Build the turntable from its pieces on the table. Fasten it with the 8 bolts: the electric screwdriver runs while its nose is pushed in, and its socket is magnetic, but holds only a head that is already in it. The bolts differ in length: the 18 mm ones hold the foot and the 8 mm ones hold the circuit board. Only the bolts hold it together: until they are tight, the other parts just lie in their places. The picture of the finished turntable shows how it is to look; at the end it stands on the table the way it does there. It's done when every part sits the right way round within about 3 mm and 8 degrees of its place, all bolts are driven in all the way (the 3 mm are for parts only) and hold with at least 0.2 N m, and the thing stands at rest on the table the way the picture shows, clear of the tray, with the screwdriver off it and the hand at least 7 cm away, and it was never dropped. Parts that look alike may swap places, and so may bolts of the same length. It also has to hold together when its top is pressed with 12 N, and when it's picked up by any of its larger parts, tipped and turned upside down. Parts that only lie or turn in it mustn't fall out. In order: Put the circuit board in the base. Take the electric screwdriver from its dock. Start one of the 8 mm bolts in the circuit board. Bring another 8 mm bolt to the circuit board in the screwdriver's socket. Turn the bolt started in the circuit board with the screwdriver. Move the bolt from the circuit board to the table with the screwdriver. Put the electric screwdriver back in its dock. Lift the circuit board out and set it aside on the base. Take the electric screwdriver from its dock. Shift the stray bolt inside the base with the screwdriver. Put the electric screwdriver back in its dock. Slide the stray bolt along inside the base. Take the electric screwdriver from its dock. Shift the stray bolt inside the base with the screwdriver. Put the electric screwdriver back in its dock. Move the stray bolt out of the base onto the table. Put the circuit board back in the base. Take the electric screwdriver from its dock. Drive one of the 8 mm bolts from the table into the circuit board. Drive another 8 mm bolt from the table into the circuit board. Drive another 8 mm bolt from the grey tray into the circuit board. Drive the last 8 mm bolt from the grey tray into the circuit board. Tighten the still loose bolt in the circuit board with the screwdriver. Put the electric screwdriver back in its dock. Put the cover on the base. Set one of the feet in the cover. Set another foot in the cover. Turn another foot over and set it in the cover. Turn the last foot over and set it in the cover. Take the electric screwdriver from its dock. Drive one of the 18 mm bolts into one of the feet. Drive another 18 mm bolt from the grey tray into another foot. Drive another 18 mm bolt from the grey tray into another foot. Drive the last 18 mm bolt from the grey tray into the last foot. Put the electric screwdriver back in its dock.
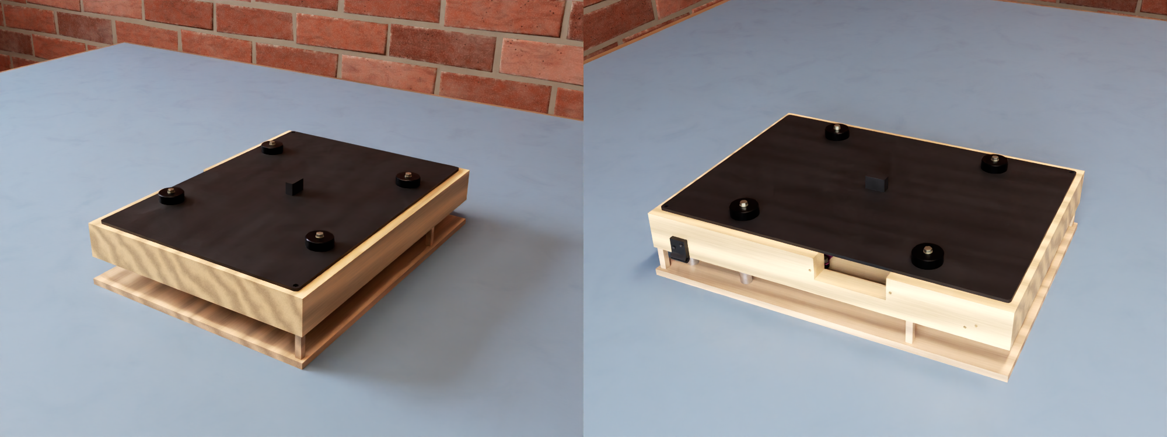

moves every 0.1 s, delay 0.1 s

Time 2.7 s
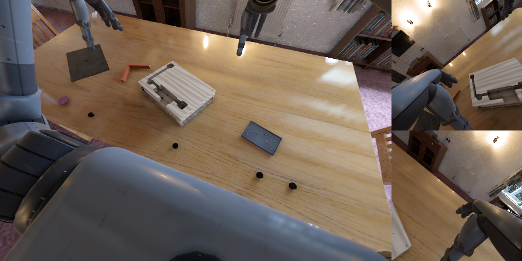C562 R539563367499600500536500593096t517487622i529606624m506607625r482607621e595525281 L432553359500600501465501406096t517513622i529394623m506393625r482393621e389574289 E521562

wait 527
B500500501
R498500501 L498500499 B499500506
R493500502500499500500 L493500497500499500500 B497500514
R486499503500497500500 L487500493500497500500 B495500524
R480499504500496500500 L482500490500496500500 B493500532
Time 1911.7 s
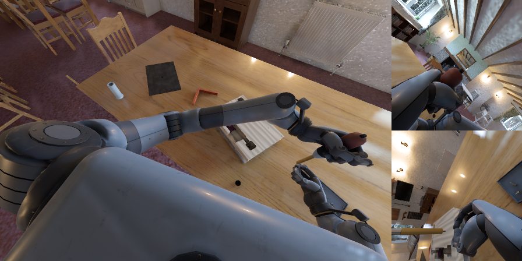C562 R595630280440497580567551553000t518538607i524550609m506544573r487541564e573581155 L594579266509497400400502491000t538442605i524464571m506465570r488469565e477597306 E521562

L481503518
L474504526
L469506530e473502509
L467507531501501501500m500492486
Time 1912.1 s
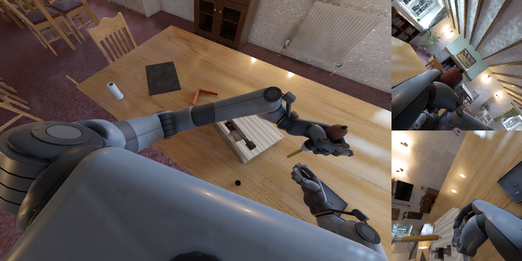C562 R595630280440497580567551553000t518538607i524550609m506544573r487541564e573581155 L585581276509497400400502491000t538442605i524464571m506465570r488469565e467599308 E521562

L466506533
L466505534
L467506533
L467507533501501500500
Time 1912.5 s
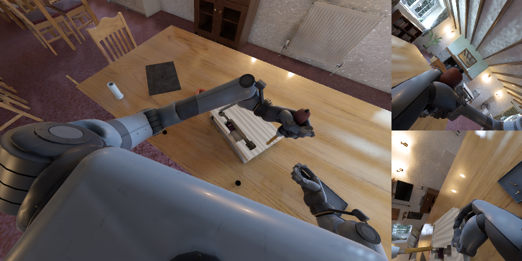C562 R595630280440497580567551553000t518538607i524550609m506544573r487541564e573581154 L570584290509498400400501491000t538442605i524464571m506465570r488469565e455600310 E521562

L465507533
L464507532m500492487
L465508531501501501500e480495504
L470508529
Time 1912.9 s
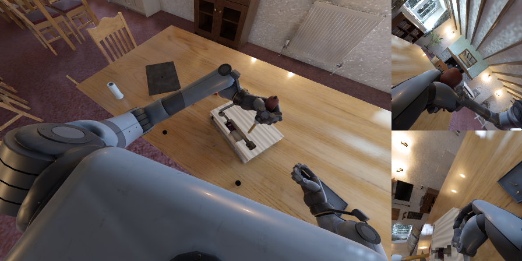C562 R595630280440497580567551553000t518538607i524550609m506544573r487541564e573581154 L555588304509498400400501491000t538442605i524464571m506465570r488469565e445599311 E521562

L478511522
L485514515
L493517506
L498518501
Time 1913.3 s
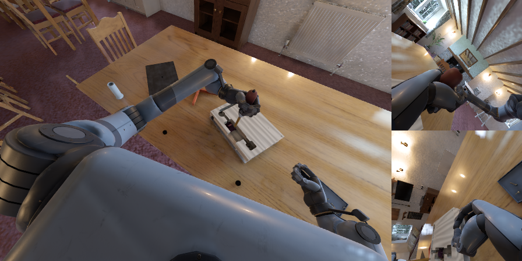C562 R595630280440497580567551553000t518538607i524550609m506544573r487541564e573581154 L546593313509499400400500491000t538442605i524464571m506465570r488469565e442599310 E521562

L500514499
L500509499
hold
L500500500
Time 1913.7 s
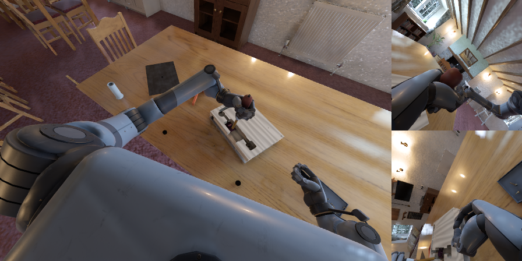C562 R595630280440497580567551553000t518538607i524550609m506544573r487541564e573581154 L546599313508498400400500492000t538442605i524464571m506465570r488469565e443600309 E521562

hold
hold
hold
hold
Li501492485
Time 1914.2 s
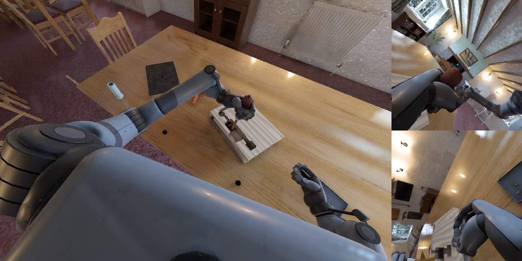C562 R595630280440497580567551553000t518538607i524550609m506544573r487541564e573581154 L546599313508499400400500492000t538442605i524464571m506465570r488469565e443600309 E521562

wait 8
Li501492486
hold
hold
hold
Lm500492488
hold
hold
hold
hold
hold
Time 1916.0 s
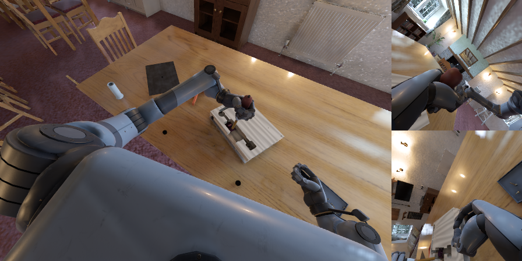C562 R595630280440497580567551553000t518538607i524550609m506544573r487541564e573581154 L546599313508499400400500492000t538442605i524464571m506465570r488469565e443600309 E521562

hold
hold
hold
hold
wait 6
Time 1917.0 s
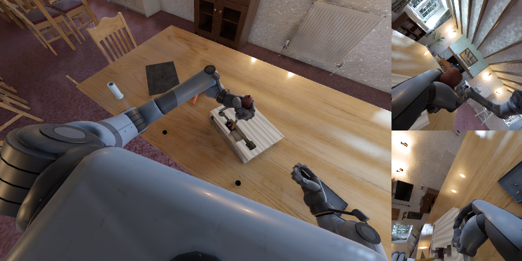C562 R595630280440497580567551553000t518538607i524550609m506544573r487541564e573581154 L546599313508499400400500492000t538442605i524464571m506465570r488469565e443600309 E521562

hold
hold
hold
hold
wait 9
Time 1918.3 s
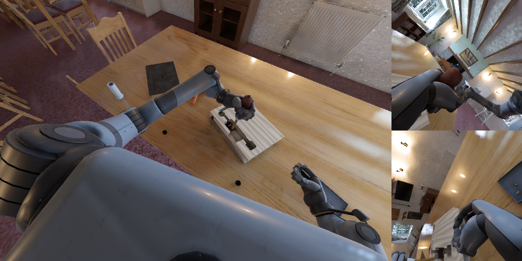C562 R595630280440497580567551553000t518538607i524550609m506544573r487541564e573581154 L546599313508499400400500492000t538442605i524464571m506465570r488469565e443600309 E521562

hold
hold
hold
hold
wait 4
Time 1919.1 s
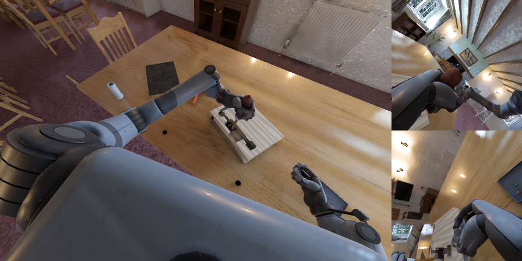C562 R595630280440497580567551553000t518538607i524550609m506544573r487541564e573581154 L546599313508499400400500492000t538442605i524464571m506465570r488469565e443600309 E521562

hold
hold
hold
hold
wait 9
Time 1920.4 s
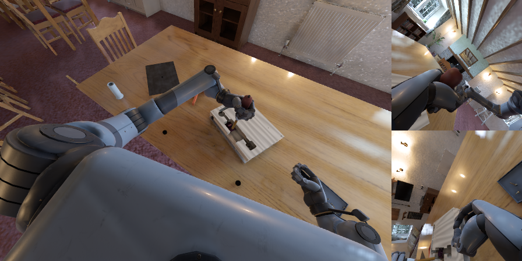C562 R595630280440497580567551553000t518538607i524550609m506544573r487541564e573581154 L546599313508499400400500492000t538442605i524464571m506465570r488469565e443600309 E521562

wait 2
L500501500
L499504499
L499507499
L499511499
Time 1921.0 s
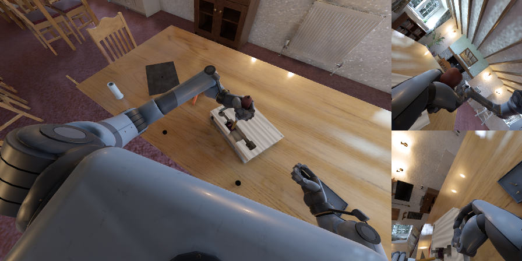C562 R595630280440497580567551553000t518538607i524550609m506544573r487541564e573581154 L546600313508499400400500492000t538442605i524464571m506465570r488469565e443600309 E521562

L499512499
L499510499r499490490
L499506500e499499501
L498504500
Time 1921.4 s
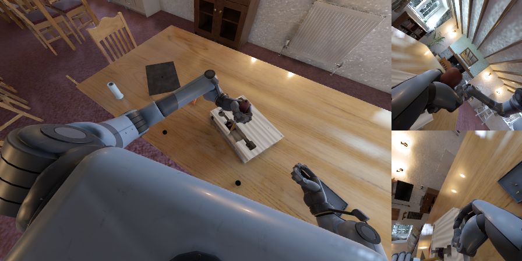C562 R595630280440497580567551553000t518538607i524550609m506544573r487541564e573581154 L545605312508498400400500492000t538442605i524464571m506465570r488469565e444601308 E521562

L498502500
L499502500
hold
L499500499
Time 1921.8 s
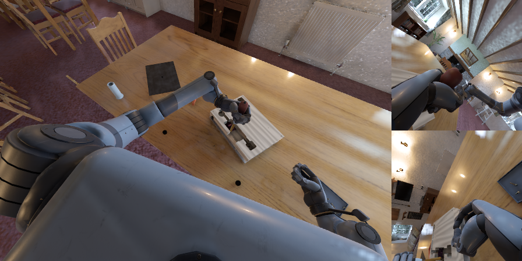C562 R595630280440497580567551553000t518538607i524550609m506544573r487541564e573581154 L545606312508499400400500492000t538442605i524464571m506465570r488469565e444601308 E521562

hold
L499500499
L500500499r499490489
L501500500
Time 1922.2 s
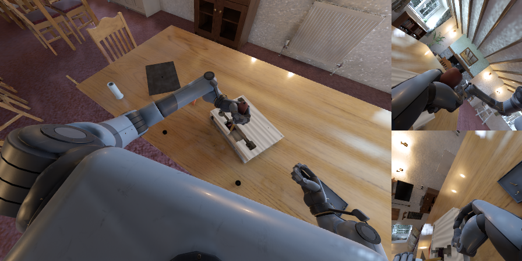C562 R595630280440497580567551553000t518538607i524550609m506544573r487541564e573581154 L545606312508499400400500492000t538442605i524464571m506465570r488469565e443601308 E521562

L501501501
hold
L500501501
hold
L499501501
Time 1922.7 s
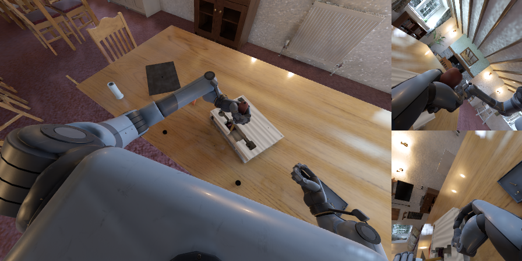C562 R595630280440497580567551553000t518538607i524550609m506544573r487541564e573581155 L545606312508499400400500492000t538442605i524464571m506465570r488469565e444601308 E521562

hold
L499500500
L500500500
L501501501
L502501502
hold
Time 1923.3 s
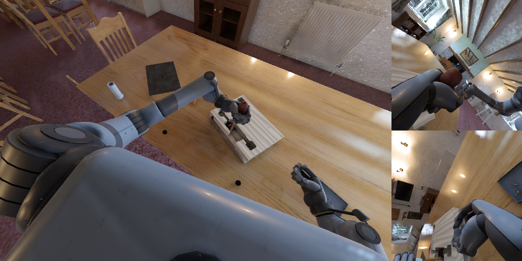C562 R595630280440497580567551553000t518538607i524550609m506544573r487541564e573581155 L545606313508499400400500492000t538442605i524464571m506465570r488469565e444601308 E521562

L501502501
hold
L500502500
hold
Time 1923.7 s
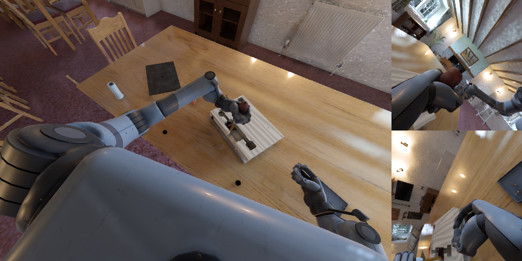C562 R595630280440497580567551553000t518538607i524550609m506544573r487541564e573581155 L545607313508499400400500492000t538442605i524464571m506465570r488469565e444601308 E521562

L500502500500500499500
hold
hold
hold
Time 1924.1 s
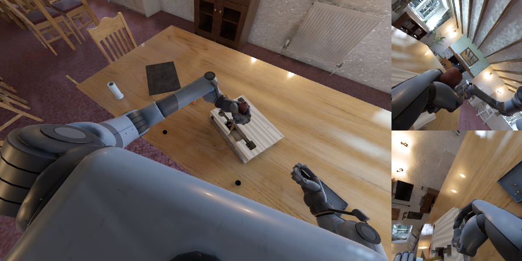C562 R595630280440497580567551553000t518538607i524550609m506544573r487541564e573581155 L545607313508500400400500492000t538442605i524464571m506465570r488469565e444601308 E521562

hold
hold
hold
hold
hold
hold
hold
hold
hold
hold
hold
hold
hold
hold
hold
Lm500492487
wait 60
Li501492487
hold
hold
hold
hold
hold
Li501492486
L500501501
L500500501
L501499501
L500498501
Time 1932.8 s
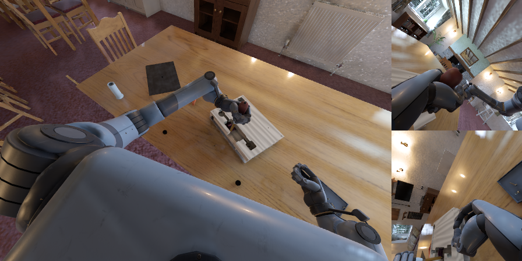C562 R595630280440497580567551553000t518538607i524550609m506544573r487541564e573581155 L545607313508500400400500492000t538442605i524463571m506465570r488469565e444601308 E521562

L500498501
L499498501r499490489
hold
hold
